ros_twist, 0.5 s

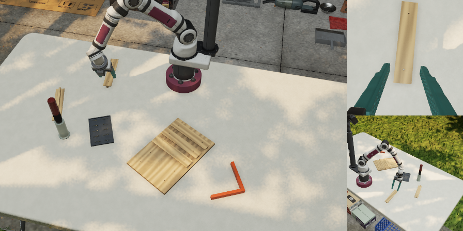R 105 -342 55, -41 -6 -91, -15 99 0, 54. Camera 1215 227 1241, -62 -14 -77, -23 97 1

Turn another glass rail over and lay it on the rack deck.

twist: {linear: {x: -0.103, y: -0.013, z: -0.020}, angular: {x: 0.10, y: -0.69, z: -0.01}}
gripper: {position: 0.054}
